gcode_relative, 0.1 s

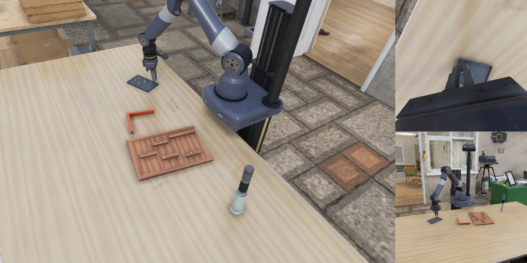R 276 -377 801, -10 10 -99, 56 83 3, 13. Base. Camera 844 817 1641, -44 -59 -68, -84 54 8

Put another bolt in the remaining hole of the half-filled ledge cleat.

G91 G1 X1.5 Y-1.8 Z-2.2 A2.0 B3.1 C0.2 S12.6
